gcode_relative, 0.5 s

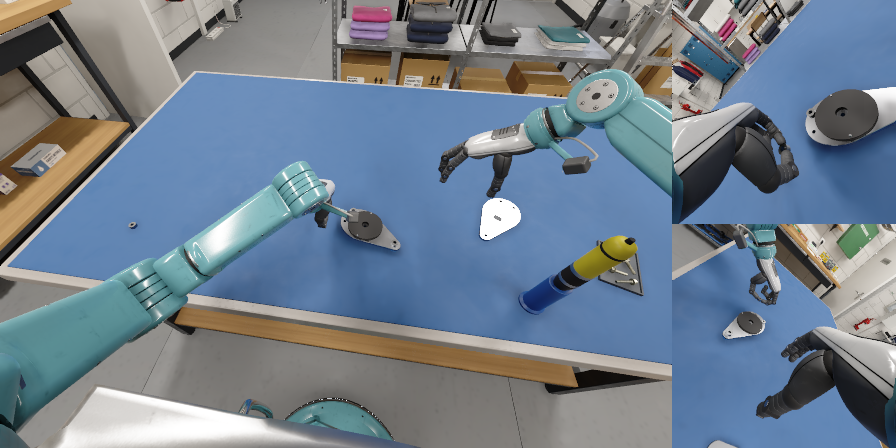R 596 -192 908, 1 0 -100, 34 94 0, 80, tips 16 1 126, 21 95 126, 4 97 125. L 545 100 801, -1 0 -100, -100 -2 1, 4, tips 18 -34 106, 18 -60 107, 7 -45 63. Base. Head 9 53. Camera 163 12 1300, 59 10 -80, 16 -99 0

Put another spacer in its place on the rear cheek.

T1 G91 G1 X0.0 Y0.0 Z0.0 A0.0 B0.0 C0.0 S80.5
T2 G91 G1 X13.2 Y-36.7 Z-17.4 A0.0 B0.0 C0.0 S0.1
T2 M100 (index) 0.6 0.7 -1.4
